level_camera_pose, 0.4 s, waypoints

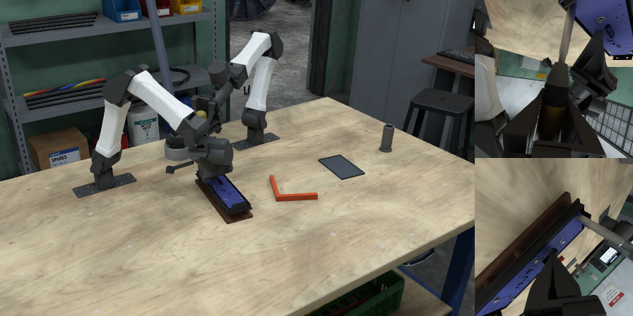R -74 795 1331, 41 72 57, -18 -54 82, 0. L -115 673 1385, -45 36 -82, 88 0 -48, 36. Camera 853, 0 48 88, 100 0 0
R482699583541572557482446582000 L471668596455536418588500452036

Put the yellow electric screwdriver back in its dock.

L472658595456537418588500453026
